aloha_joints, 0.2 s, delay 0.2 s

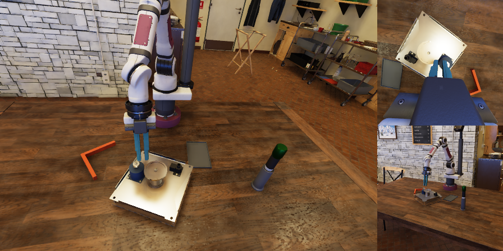R joints 16 19 115 -2 38 -36, 390 -97 912, 24 1 -97, 6 -100 0, 10. Camera 755 -66 1329, -75 20 -62, 17 98 11
[0.287, 0.337, 2.013, -0.035, 0.666, -0.627, 0.13]

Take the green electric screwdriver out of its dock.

[0.080, 0.358, 1.871, -0.084, 0.769, -0.592, 0.77]
